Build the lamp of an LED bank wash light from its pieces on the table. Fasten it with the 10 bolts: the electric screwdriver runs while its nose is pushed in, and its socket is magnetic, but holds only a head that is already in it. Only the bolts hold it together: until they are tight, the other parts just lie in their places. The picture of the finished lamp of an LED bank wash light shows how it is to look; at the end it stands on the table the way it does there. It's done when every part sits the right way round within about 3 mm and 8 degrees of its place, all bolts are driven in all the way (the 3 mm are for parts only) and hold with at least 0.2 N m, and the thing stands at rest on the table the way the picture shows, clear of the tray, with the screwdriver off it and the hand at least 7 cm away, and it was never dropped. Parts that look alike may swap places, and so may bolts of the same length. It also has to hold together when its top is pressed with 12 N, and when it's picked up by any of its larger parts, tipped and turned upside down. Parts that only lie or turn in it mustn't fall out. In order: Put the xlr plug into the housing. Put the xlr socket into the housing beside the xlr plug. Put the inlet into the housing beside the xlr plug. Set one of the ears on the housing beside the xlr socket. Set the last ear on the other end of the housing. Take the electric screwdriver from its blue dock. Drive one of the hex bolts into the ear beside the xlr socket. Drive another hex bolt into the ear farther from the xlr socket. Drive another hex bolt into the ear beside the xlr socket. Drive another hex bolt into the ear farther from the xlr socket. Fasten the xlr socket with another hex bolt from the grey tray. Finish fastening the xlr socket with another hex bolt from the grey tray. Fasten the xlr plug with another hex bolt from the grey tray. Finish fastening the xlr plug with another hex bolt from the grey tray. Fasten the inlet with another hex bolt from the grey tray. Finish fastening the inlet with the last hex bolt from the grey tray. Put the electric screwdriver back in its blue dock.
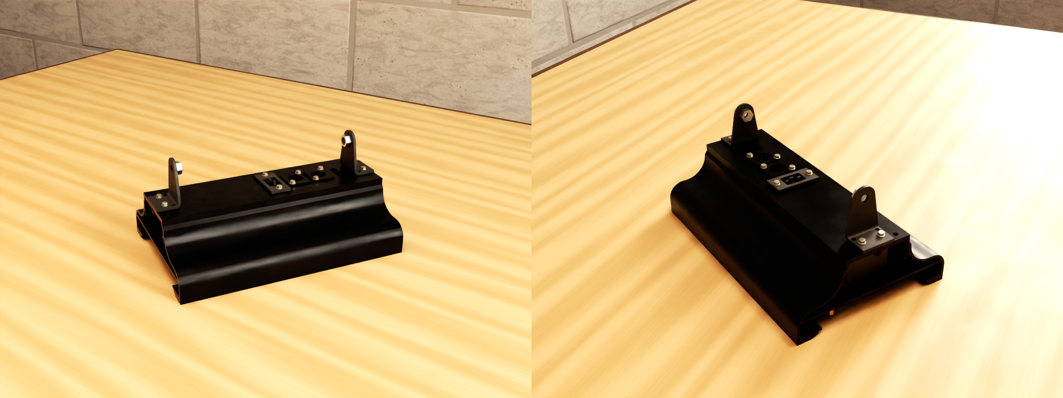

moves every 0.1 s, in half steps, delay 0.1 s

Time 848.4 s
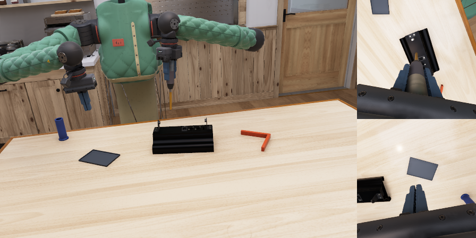C523 R405602520510599507400510501002e292568580 L481584552491599495559509580031e584561628

R495580513521552487500 L414492486488512514500
R494582511523552488500e489556524 L415504488488512514500
R495578513523550488500 L412514487488514514500
R495576513524550490500 L410520488487514514500
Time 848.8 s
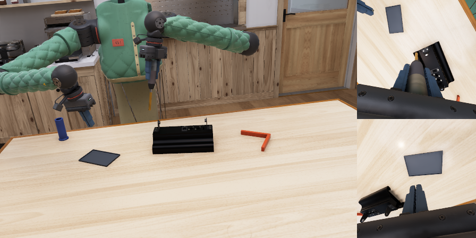C523 R403620522524596516410515541002e287580586 L463582549481598489565521573031e576564619

R492576512527548493500 L412524487487512514500
R492572512527546493500 L419530489488512514500
R492568512527544493500 L429540491488512512500
R494554511524534494500 L431548492486512513500
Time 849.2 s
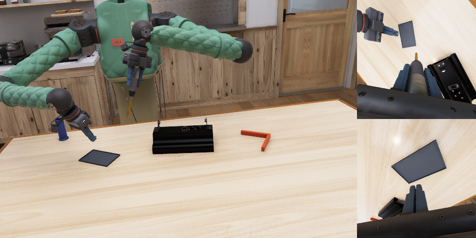C523 R402637525537590523432509573002e284591593 L444588545470594483569534564030e567571612

R499536507516522497500e507522506 L433552489484512513500
R502518504508512499500 L437556490486512513500
R501504502 L443556489485512511500
L452550490489508509500
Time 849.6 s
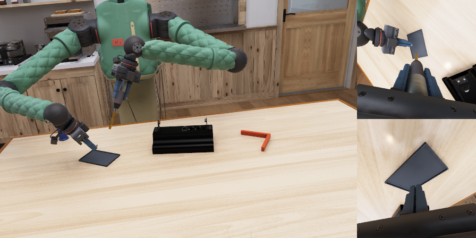C523 R401647527544585528447500585002e282596596 L428600543460588477571546553031e560582610

L464538491493504505500
L478528494496504502500
L488518497498502501500
L497506499
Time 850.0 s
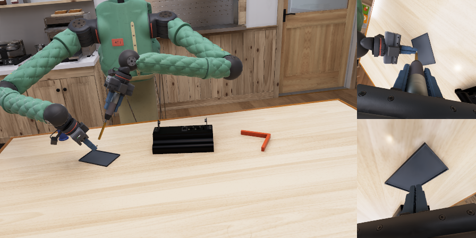C523 R401647527544585527448500585002e282596596 L419610540455585474572552546031e555589609

L503498501
hold
hold
hold
